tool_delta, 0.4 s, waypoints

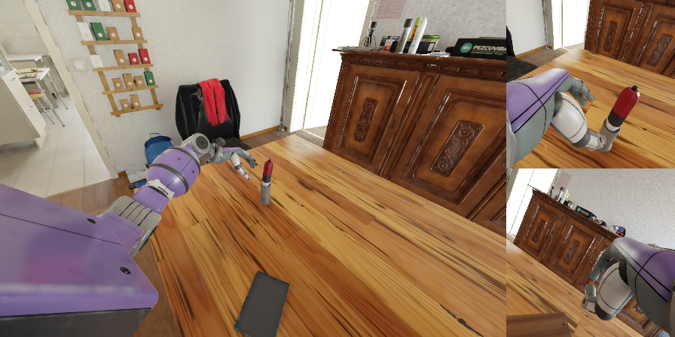R 559 270 35, 23 85 48, 55 -52 66, 1, tips 18 35 107, 18 59 108, 6 43 74, -10 40 66. L -12 427 605, 65 74 -17, -26 0 -97, 61, tips 15 -13 125, 23 -89 125, 6 -89 125, -10 -41 64. Base. Head 40 35. Camera 573, 0 57 82, 100 0 0

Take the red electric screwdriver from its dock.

R500500500500500500501t500500500i501500500m500500500r500500500 L511494519500500500479t499501500i500507500m500506500r500501500 B500500500
